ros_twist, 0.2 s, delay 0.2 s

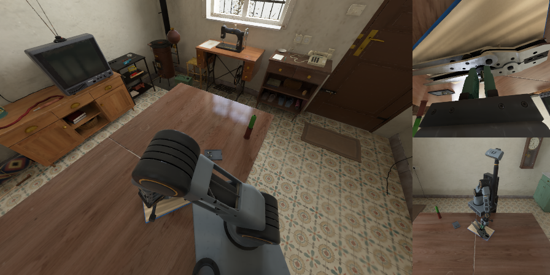R 257 335 68, 34 -2 -94, 11 99 2, 14. Base. Camera 15 157 779, 61 -8 -78, -13 -99 0

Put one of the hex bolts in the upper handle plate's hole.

twist: {linear: {x: 0.001, y: 0.002, z: -0.009}, angular: {x: 0.00, y: 0.00, z: 0.00}}
gripper: {position: 0.008}
cmd_vel: {linear: {x: 0.000, y: 0.000}, angular: {z: 0.00}}
